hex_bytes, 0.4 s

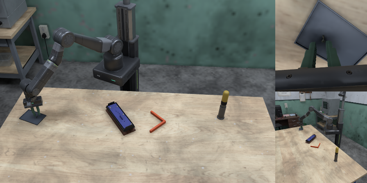R -680 1315 1378, 2 100 -5, -97 1 -24, 18. Base. Camera 1344, -1 64 77, 100 2 0

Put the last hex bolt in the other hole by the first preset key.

80081F8197FE800872D54800800800
